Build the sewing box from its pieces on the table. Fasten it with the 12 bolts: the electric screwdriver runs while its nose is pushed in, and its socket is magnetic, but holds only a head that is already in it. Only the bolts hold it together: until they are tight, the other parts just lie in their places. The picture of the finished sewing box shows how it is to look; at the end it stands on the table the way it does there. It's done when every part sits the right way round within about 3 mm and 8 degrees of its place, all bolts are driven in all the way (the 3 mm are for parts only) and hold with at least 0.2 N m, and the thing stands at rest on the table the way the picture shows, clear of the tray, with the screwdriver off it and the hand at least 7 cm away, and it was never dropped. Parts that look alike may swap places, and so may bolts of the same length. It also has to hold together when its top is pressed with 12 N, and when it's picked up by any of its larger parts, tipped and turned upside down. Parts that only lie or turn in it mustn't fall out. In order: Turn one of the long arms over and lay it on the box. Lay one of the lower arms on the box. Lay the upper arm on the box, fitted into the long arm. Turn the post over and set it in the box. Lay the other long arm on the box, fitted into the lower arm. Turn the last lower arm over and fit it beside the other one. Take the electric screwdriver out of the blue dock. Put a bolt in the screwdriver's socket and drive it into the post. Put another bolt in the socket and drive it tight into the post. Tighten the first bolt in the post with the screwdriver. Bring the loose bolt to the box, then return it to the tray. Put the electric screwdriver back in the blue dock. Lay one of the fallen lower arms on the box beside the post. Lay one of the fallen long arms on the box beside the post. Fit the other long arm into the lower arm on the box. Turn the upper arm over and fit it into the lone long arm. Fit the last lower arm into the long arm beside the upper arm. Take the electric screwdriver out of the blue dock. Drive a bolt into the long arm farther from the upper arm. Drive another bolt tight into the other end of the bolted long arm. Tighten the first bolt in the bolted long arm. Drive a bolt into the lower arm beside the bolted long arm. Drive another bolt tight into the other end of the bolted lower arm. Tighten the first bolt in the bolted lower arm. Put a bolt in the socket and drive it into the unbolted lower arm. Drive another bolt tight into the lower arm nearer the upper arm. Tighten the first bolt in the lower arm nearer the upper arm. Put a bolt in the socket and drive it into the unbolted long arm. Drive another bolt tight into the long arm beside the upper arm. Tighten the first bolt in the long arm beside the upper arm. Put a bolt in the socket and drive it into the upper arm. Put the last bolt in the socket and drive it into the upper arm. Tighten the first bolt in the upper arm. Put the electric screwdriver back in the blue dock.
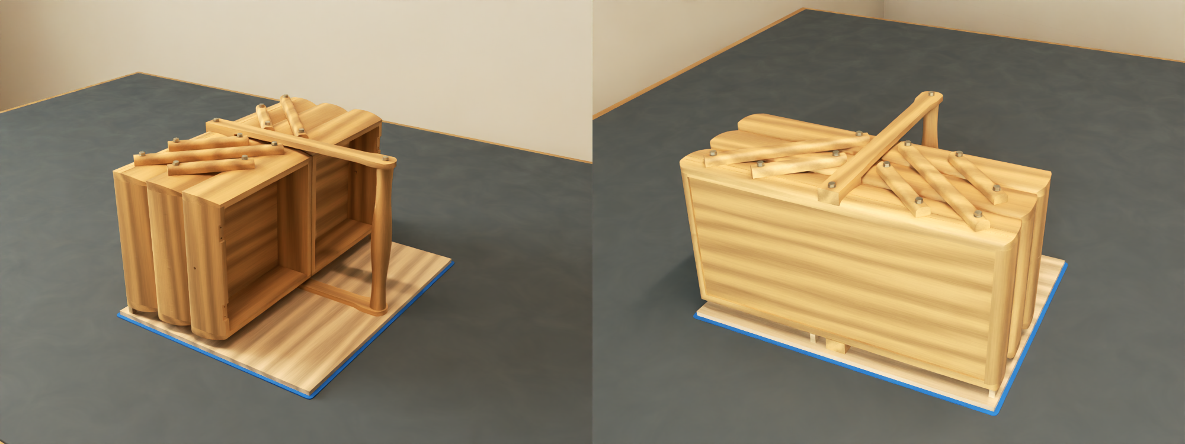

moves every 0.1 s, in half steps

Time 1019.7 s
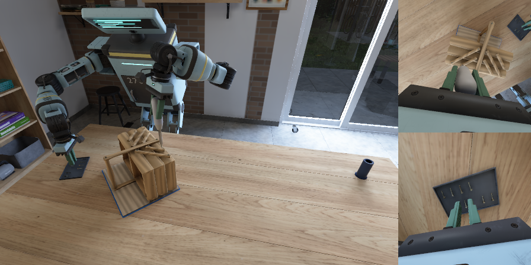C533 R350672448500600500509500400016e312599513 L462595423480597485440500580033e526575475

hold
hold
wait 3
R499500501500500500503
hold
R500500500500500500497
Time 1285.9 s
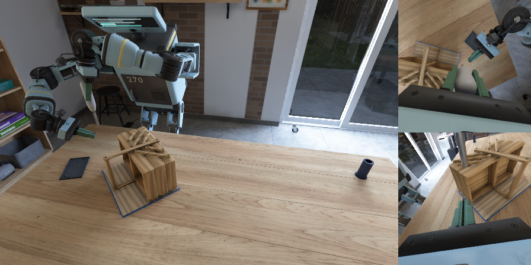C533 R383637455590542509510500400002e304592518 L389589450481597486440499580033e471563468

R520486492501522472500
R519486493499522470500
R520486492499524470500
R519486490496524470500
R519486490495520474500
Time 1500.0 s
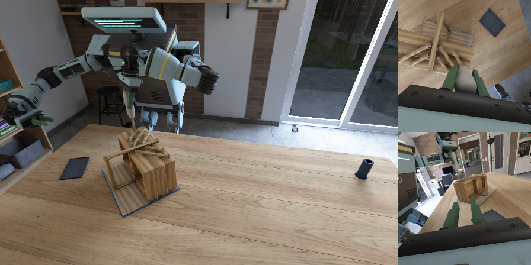C533 R325628472598503478478500402026e286603555 L425602458480597485440499580033e508577468

hold
L500508500
hold
L500510500
hold
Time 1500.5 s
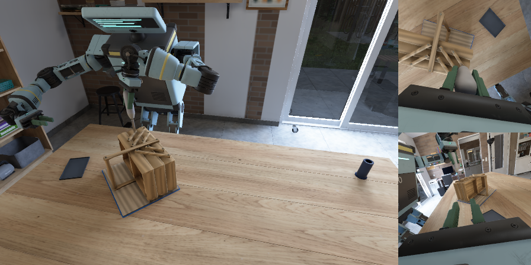C533 R325628472598503478478500402026e286603555 L425603458480597485440499580033e508577468

hold
hold
hold
hold
L500510500
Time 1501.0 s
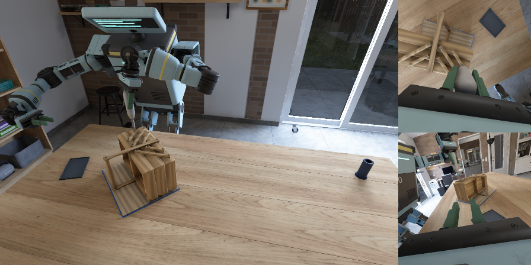C533 R325628472598503478478500402026e286603555 L425603458480597485440499580033e508578468

hold
hold
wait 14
L500504500
L500496500
L500490500
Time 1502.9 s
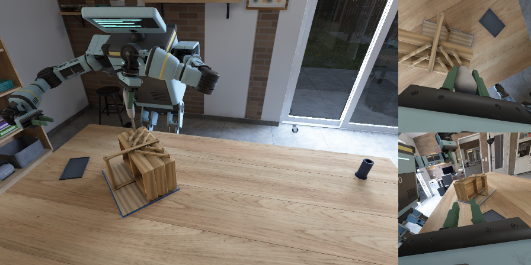C533 R325628471598503478478500402026e286603555 L425602458480597486440499580033e508577468

L500488500
L500486500
L500488500
hold
hold
hold
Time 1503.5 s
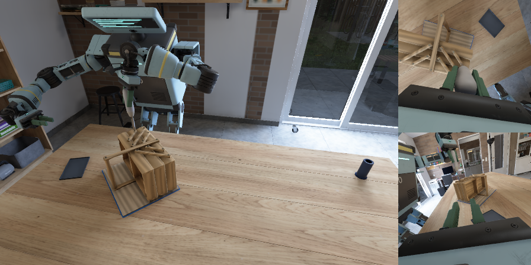C533 R325628471598503478478500402026e286603555 L425600458480597486440499580033e507576468

hold
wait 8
L500492500
L500484500
L500474500
L499468501e499470501
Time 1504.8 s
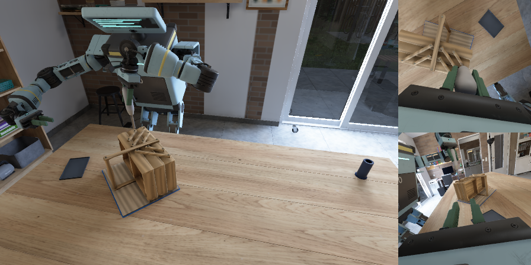C533 R325628471598503478478500402026e286603555 L425597458480597486440499580033e507575467

L500468503e503462503
L501474501e504468504
L501484499
hold
hold
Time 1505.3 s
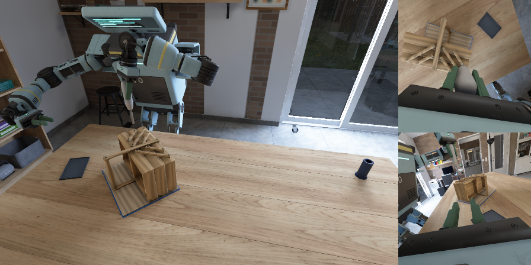C533 R325628471598503478478500402026e286603555 L425592458480597486440499580033e507568468

hold
hold
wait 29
L506498497
L517498489
L533498477
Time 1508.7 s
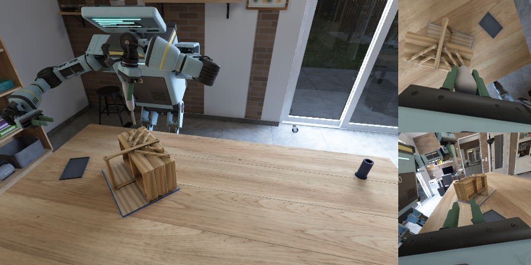C533 R325628471598503478478500402026e286603555 L428592456480597486440499580033e509569469

L553500463
L567500452
L572500448e556506521
L569502450499500499500
L562502455
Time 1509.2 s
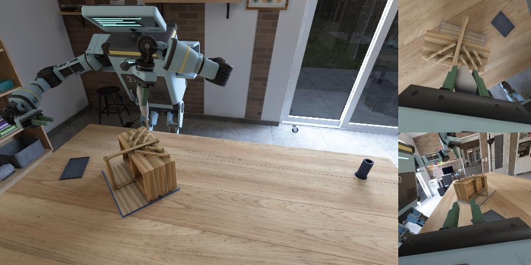C533 R325628471598503478478500402026e286602555 L446593443480597486440500580033e522571473

L550508463
L532510478
L516514490
L506510497
L500506500
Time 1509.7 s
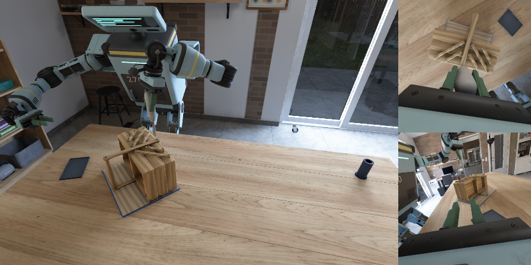C533 R325628471598503478478500402026e286602555 L452596439480597485440500580033e527574476

hold
hold
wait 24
L501500501
L506506503
L508512506
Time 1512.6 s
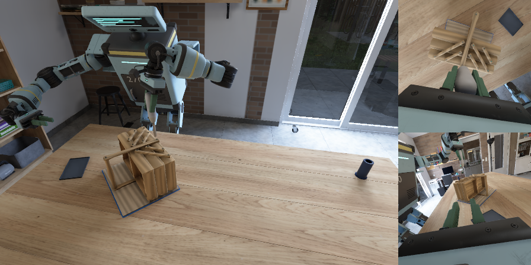C533 R325628471598503478478500402026e286602555 L453598440481597485440500580033e528574476

L507516504
L501514501
L500506500
L500500500
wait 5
L500500500
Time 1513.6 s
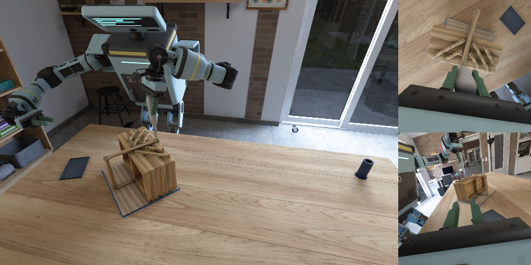C533 R325628471598503478478500402026e286602555 L453600440480597485440500580033e529576477

L500502500
L500504500
L500506500
L500506500
L500506500
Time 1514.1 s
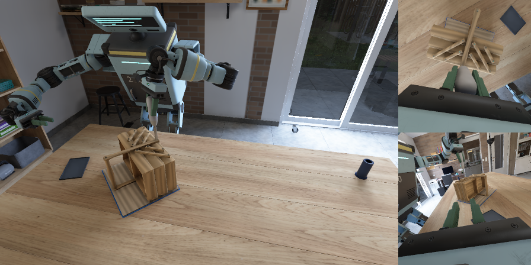C533 R325628471598503478478500402026e286602555 L453601440480597485440500580033e529576477

L500510500
L500512500
L500512500
L501512501
L501512499
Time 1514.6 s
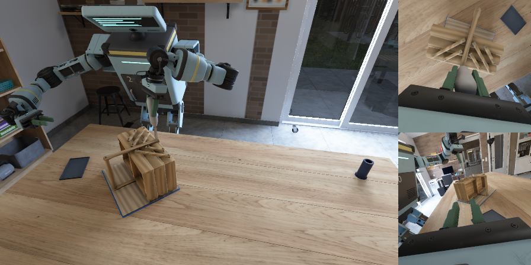C533 R325628472598503478478500402026e286602555 L453602440480597485439500579033e530577477

L500512500
hold
L500510500
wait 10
L499506499
L499498499
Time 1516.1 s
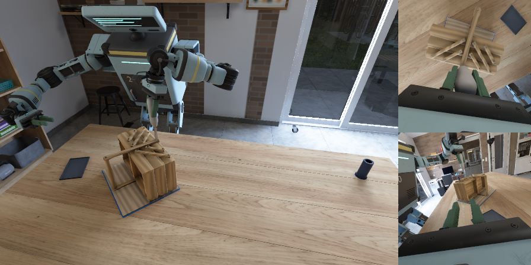C533 R325628472598503478478500402026e286602555 L453603440480597485440500580033e530577477

L500490500
L500488500
L500486500
L500486500
L500492500
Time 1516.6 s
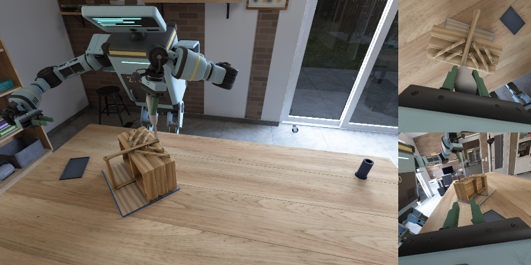C533 R325628471598503478478500402026e286602555 L453600440480597485440500580033e529576477

hold
L500498500
hold
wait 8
L500494500
L499486501
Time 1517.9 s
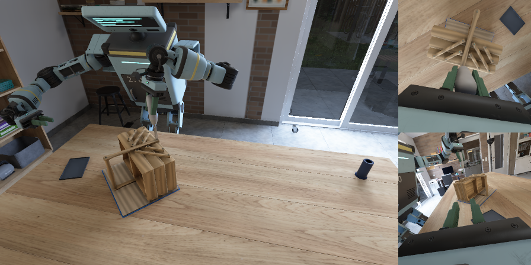C533 R325628471598503478478500402026e286602555 L453600440481597485440500580033e529576477

L499478501
L500470500e499480499
L501468501
L501472501
L499478501
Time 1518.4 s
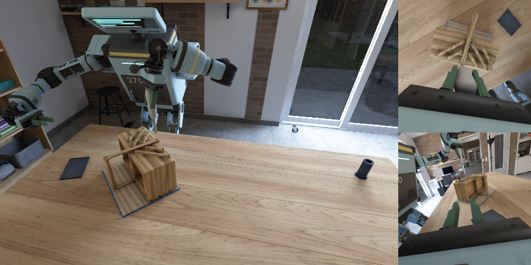C533 R325628471598503478478500402026e286603555 L453593440480597485440500580033e528572476

hold
hold
hold
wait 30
R500498500
R500494500
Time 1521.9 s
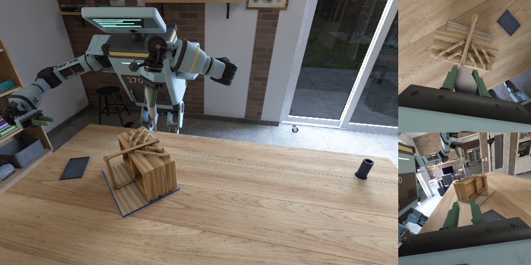C533 R325628471598503478478500402026e286603555 L453592440480597485440500580033e527572476

R500486500
R500474500
R500468500
R500472500
R500482500
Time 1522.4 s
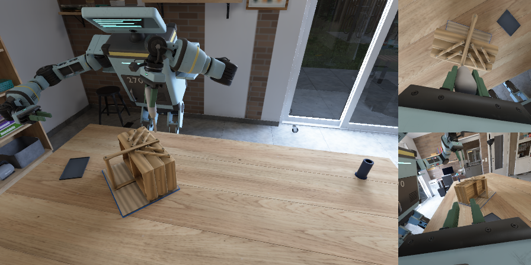C533 R325621471597503478478500402026e285600556 L453592440480597485440500580033e527572476

R500490500
hold
hold
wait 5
B500502500
B500505500
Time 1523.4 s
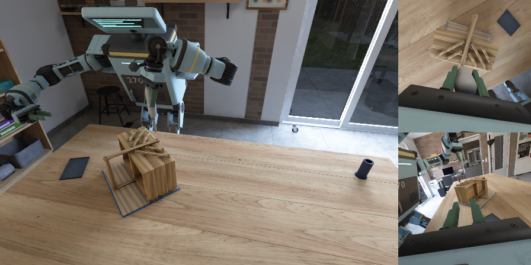C533 R325621471598503478478500402026e285600556 L453592440481597485440500580033e528572476

B500508500
B500511500
B500514500
B500518500
B500521500
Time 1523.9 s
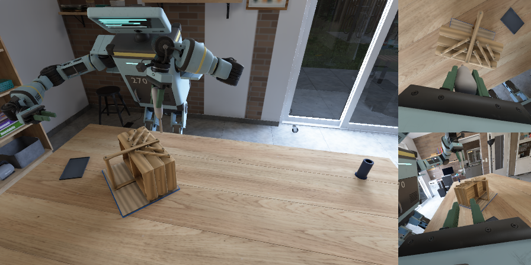C533 R332621470598503478478500402026e291600555 L461592438481597485440500580033e534572475

B500523500
B500526500
B500528500
B500530500
B500532500
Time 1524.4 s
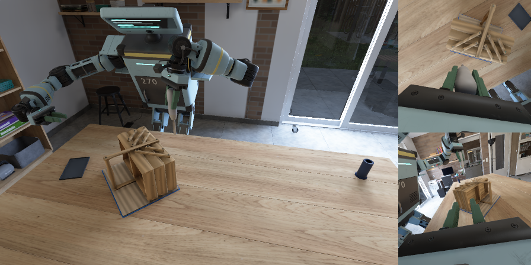C533 R347621466598503478478500402026e306600552 L476592435481597485440500580033e548572471

B500534499
B500536499
B500537500
B500538500
B500538500
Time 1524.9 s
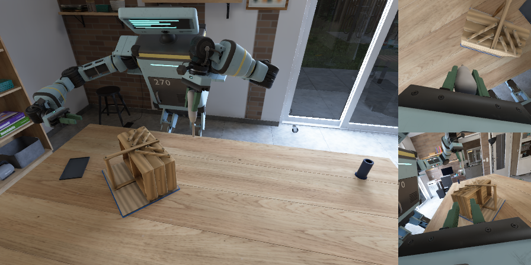C533 R367621462597503478478500402026e325600548 L495592431480597485440500580033e568572467

B500539500
B500539500
B500539500
B500538500
B500537500
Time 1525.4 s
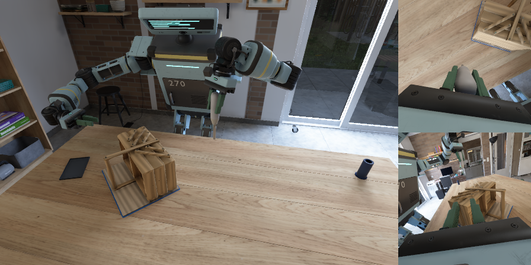C533 R388621457597503478478500402026e346600543 L516592426480597485440500580033e588572462

R499500501 B500536499
B500534499
B500533500
B500532500
B500530500
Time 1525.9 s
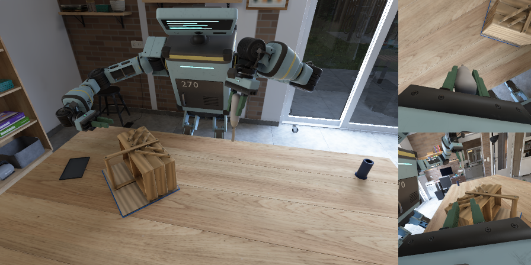C533 R406621454597503478478500403026e364600540 L534592422480597485440500580033e607572458

B500527500
B500524500
B500522500
B500519500
B500516500
